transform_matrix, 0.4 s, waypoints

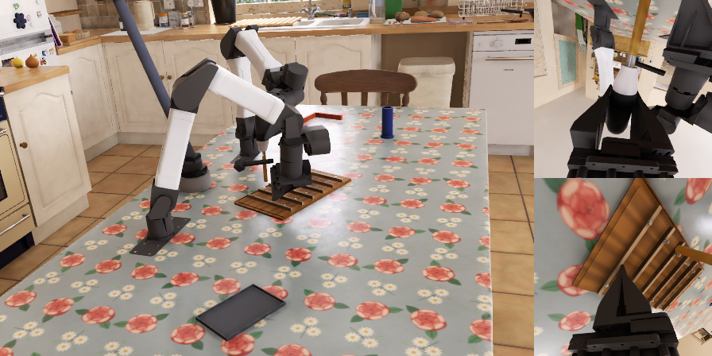R 292 -94 791, -17 33 -93, -43 82 37, 0. L 241 -28 939, -27 -95 -17, 96 -27 0, 36. Camera 767 -1321 1389, -34 86 -38, 94 34 -7
right matrix: -0.888 -0.427 -0.171 0.292 -0.461 0.825 0.329 -0.094 0.001 0.371 -0.929 0.791; gripper: 0.000
left matrix: 0.046 0.962 -0.268 0.241 0.160 -0.272 -0.949 -0.028 -0.986 0.000 -0.166 0.939; gripper: 0.036

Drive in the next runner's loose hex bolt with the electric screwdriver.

right matrix: -0.888 -0.427 -0.171 0.292 -0.461 0.825 0.329 -0.094 0.001 0.371 -0.929 0.792
left matrix: 0.044 0.963 -0.268 0.240 0.161 -0.271 -0.949 -0.028 -0.986 -0.001 -0.167 0.934; gripper: 0.026
